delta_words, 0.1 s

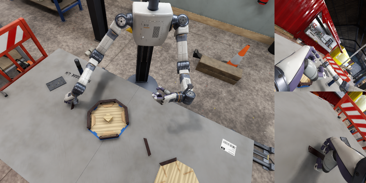R -477 1040 535, 0 100 0, -100 0 -5, 19, tips 17 23 106, 17 71 107, 6 44 74, -10 40 66, -22 39 60. L 136 701 461, -83 0 55, 54 17 82, 20, tips 16 -23 106, 17 -72 107, 6 -44 74, -10 -40 66, -21 -39 60. Base. Camera 1048, 4 84 54, 100 -5 0

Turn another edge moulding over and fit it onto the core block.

R left 1 down 3 tipaway 0 close 1t500500500i500500500m500500500r500500500l500500500 L right 0 open 1t500500500i500500500m500500500r500500500l500500500 B500500500
